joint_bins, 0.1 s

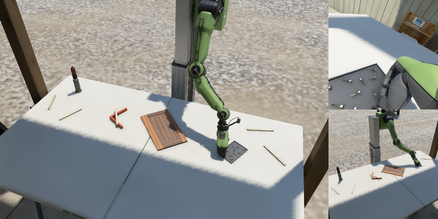R joints -2 38 53 -40 90, 354 -596 2, 15 0 -99, 13 -99 2, 0, tips 18 36 106, 18 58 108, 7 44 74, -10 41 66. Torso joints 837. Base. Camera 468 -1661 1197, -31 69 -65, 91 41 -1

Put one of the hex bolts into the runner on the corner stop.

128 128 127 128 128 0 128 128 128 128 128 128 128 128 128 128 128 128 128 128 128 128
